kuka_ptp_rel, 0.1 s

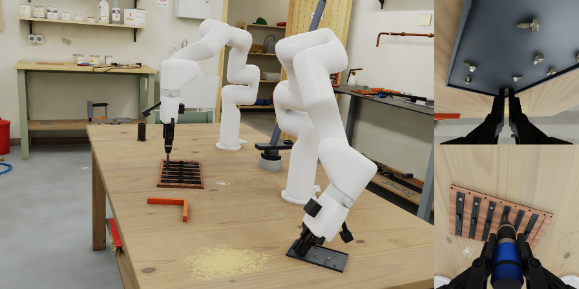R joints 77 15 -41 113 12 55 30, 462 -14 163, 0 0 -100, 0 -100 0, 31. L joints -15 22 -55 139 73 50 42, 275 686 32, 49 -10 -87, 19 98 0, 6. Camera 874 1490 560, -37 -89 -27, -93 36 7

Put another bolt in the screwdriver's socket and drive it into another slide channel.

R: GRIP(0.0)
L: GRIP(3.8)
